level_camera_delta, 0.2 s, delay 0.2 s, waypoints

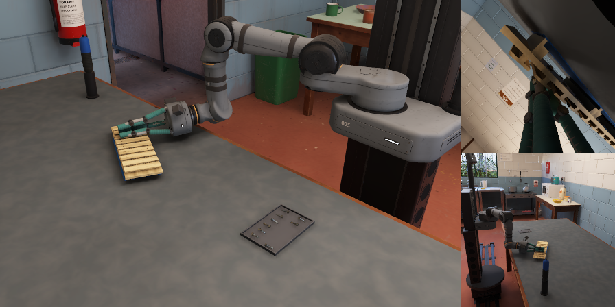R -310 562 1129, -93 9 -35, 8 100 4, 12. Base. Camera 612, 1 49 87, 100 -1 0

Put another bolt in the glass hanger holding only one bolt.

R500498500500500500500 B500500500
